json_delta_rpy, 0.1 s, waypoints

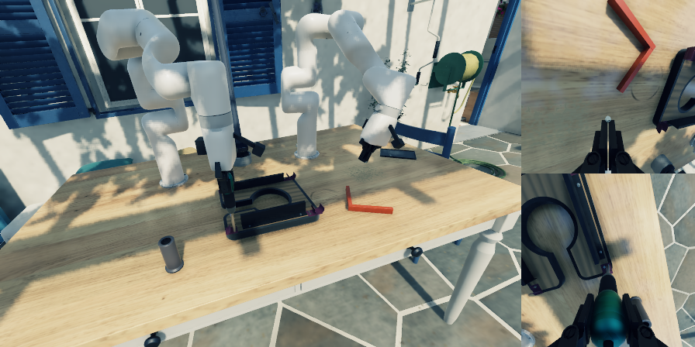R 529 -138 199, 0 0 -100, 94 -34 0, 36. L 420 384 126, -5 -36 -93, 10 -93 36, 2. Camera 1072 -183 487, -86 22 -46, 29 95 -8

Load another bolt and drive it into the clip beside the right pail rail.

{"right": {"position": {"x": -1.7, "y": -0.5, "z": -5.0}, "rotation": {"roll": -0.1, "pitch": 0.3, "yaw": 0.3}, "grip": 0.00}, "left": {"position": {"x": 12.8, "y": -96.0, "z": -0.9}, "rotation": {"roll": -0.3, "pitch": -8.6, "yaw": -23.3}, "grip": 0.00}}
